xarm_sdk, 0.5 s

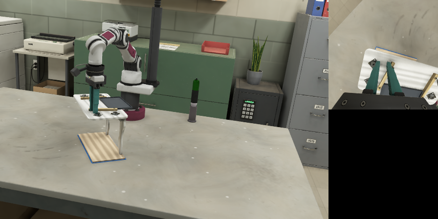R 537 2 207, -1 -1 -100, -70 -72 1, 19. Camera 1778 473 669, -94 -15 -32, -19 98 9
arm.set_servo_cartesian([536.8, 2.4, 206.8, 179.6, 0.0, -44.0])
arm.set_gripper_position(202)

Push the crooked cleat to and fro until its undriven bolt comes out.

arm.set_servo_cartesian([536.3, 2.0, 206.8, 179.3, 0.0, -43.8])
arm.set_gripper_position(298)
